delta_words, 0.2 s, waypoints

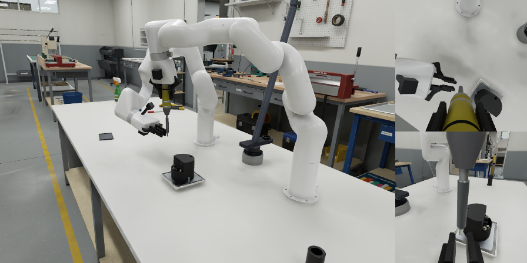R -155 379 1169, 80 21 -57, -58 -1 -82, 14. L -125 199 1142, 12 96 26, 93 -2 -36, 37. Camera 1305, 1 30 95, 100 -3 0

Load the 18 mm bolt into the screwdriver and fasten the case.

R left 10 up 2 away 7 tipaway 0 L right 2 up 3 near 5 tipaway 0 close 36
